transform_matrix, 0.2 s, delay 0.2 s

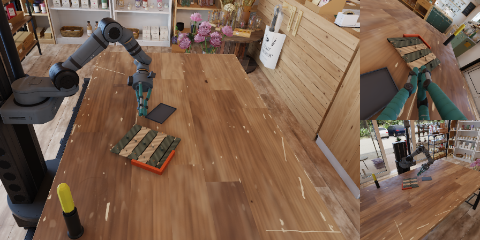R 557 -61 66, 3 -89 -45, -24 -45 86, 9. Base. Camera 624 -1090 802, 9 80 -60, 100 -6 6
matrix: 0.971 -0.238 0.025 0.557 -0.086 -0.447 -0.890 -0.061 0.223 0.862 -0.455 0.066; gripper: 0.009
base: 0.000 0.000 0.000

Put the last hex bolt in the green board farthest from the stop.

matrix: 0.999 0.039 0.024 0.540 0.034 -0.272 -0.962 -0.083 -0.031 0.961 -0.273 0.049; gripper: 0.008
